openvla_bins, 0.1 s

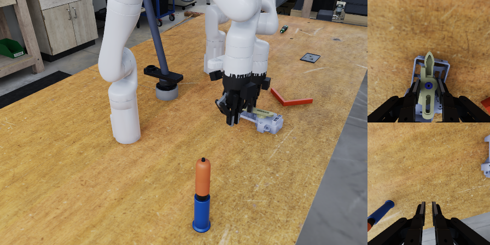R 141 -17 903, 1 83 55, 79 -34 50, 14. L 261 -67 1219, 1 84 55, 47 -49 73, 34. Camera 692, -1 -83 -56

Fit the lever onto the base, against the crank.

128 128 128 128 128 128 41 128 129 128 129 127 127 1
